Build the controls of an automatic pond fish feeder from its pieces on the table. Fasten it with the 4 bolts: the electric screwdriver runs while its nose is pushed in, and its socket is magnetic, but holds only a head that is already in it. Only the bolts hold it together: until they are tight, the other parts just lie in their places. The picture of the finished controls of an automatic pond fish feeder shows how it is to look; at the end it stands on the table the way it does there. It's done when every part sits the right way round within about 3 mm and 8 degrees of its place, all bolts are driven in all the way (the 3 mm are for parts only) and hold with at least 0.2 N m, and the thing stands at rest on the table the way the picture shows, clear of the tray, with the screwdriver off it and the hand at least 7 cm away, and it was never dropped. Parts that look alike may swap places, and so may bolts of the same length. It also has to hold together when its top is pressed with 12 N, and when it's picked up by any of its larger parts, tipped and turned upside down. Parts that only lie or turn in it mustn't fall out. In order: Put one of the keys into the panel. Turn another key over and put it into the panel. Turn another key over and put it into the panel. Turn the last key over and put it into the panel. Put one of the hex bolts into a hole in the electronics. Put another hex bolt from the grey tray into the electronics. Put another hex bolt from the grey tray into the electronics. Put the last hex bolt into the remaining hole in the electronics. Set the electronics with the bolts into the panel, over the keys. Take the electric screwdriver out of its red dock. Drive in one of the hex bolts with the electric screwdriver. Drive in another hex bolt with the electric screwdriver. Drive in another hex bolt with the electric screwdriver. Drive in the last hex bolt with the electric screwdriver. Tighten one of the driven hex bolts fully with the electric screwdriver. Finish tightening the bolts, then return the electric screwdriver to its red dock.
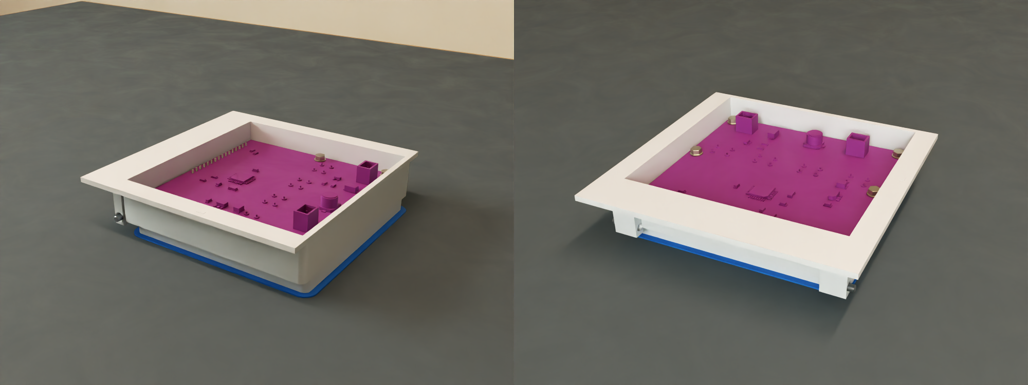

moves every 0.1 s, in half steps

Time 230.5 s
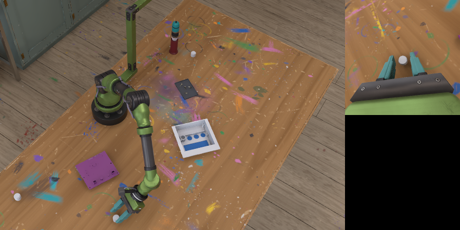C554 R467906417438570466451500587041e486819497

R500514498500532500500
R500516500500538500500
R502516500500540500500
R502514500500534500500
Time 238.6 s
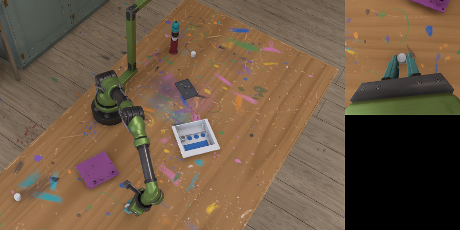C554 R481903427460590518542501591025e482831487

R542500535485554473500
R540500534485554475500
R538498534482554476500
R541498532477554479500
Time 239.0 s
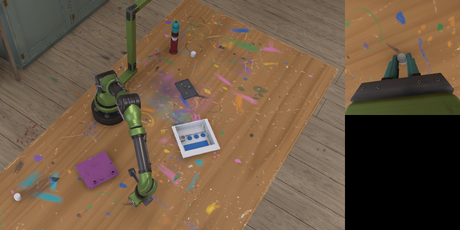C554 R489903434485598516575500567025e478819492

R543498533475554481500
R545500533474554485500
R545502531474554487500
R545500533471554490500
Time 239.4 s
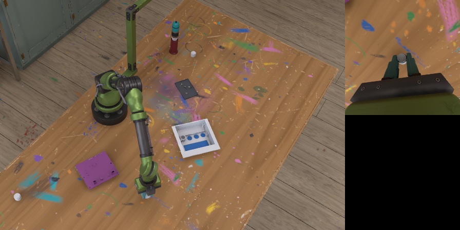C554 R499904442500600499595500532024e479806503

R540496534469554492500
R540496534470554496500
R543498533470554498500
R545500533469554502500
